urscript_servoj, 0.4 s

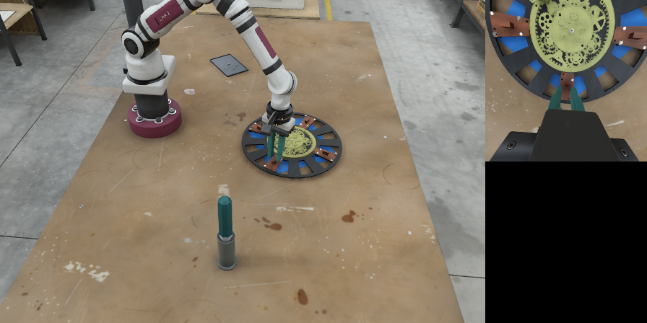R joints 22 45 96 -12 46 -98, 397 -163 798, -2 0 -100, 89 -45 -2, 17. Camera 385 -996 1563, -7 72 -69, 100 10 0
servoj([0.3882, 0.7893, 1.6736, -0.2121, 0.8059, -1.7042])
rq_move(202)

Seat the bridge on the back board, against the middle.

servoj([0.3034, 0.7352, 1.6969, -0.2241, 0.8369, -1.1959])
